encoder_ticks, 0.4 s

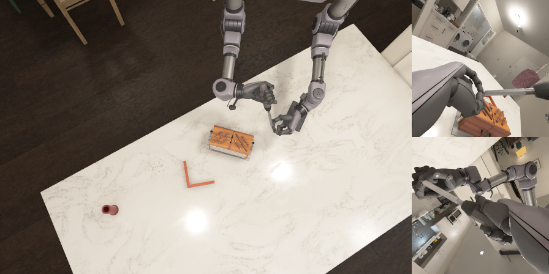R joints -6 -6 86 -85 88 -30, 395 20 360, 62 71 33, -71 69 -14, 0, tips 64 96 78, 20 32 76, 5 29 63, -10 28 59, -27 39 71. L joints -14 -4 97 82 -39 -10, 430 43 200, 24 -95 -20, -97 -24 -3, 0, tips 16 -42 108, 21 -52 109, 5 -44 68, -12 -41 60, -27 -39 54. Torso joints 630. Base. Camera 864 -172 1358, -28 -5 -96, -16 99 0
1980,1978,3021,1084,3046,1712,0,64,96,78,20,32,76,5,29,63,-10,28,59,-27,39,71,1890,2006,3148,2986,1606,1933,0,16,-42,108,21,-52,109,5,-44,68,-12,-41,60,-27,-39,54,630,0,0,2048

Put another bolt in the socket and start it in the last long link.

1981,1978,3022,1082,3045,1715,0,65,95,80,20,33,71,5,31,59,-10,29,56,-27,40,69,1890,2000,3155,2967,1605,1947,0,17,-44,107,21,-49,107,5,-44,68,-12,-41,60,-28,-39,54,630,0,0,2048
